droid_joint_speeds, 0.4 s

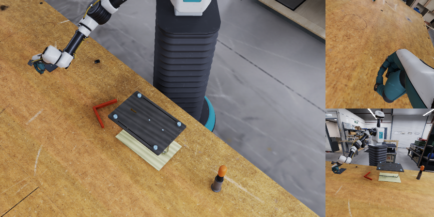R joints -3 53 47 22 -70 125, 153 -789 65, 11 -15 -98, -79 -62 1, 0, tips 17 39 106, 19 52 108, 7 43 70, -10 41 62, -21 40 56. Torso joints 436. Base. Camera 1559 -275 1703, -58 7 -81, 5 100 5

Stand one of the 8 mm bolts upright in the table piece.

[0.36, -0.09, -0.01, -0.54, 0.16, -0.31, 1.00, 0.000, -0.001, 0.004, 0.000, 0.000, 0.000, 0.000, 0.000, 0.000, 0.000, 0.000, 0.000, 0.000, 0.000, 0.000, 0.000, 0.000, 0.000, 0.000]
